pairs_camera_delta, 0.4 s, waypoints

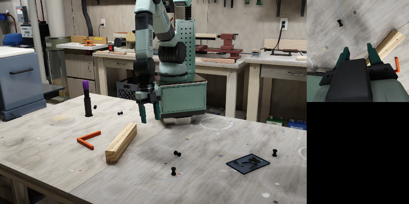R -12 72 1303, 11 98 17, -87 18 -46, 56. Camera 627, -3 -95 -31

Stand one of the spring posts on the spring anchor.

position x=+84 y=+88 z=+14 rotation rx=-22.1 ry=-3.2 rz=-16.6
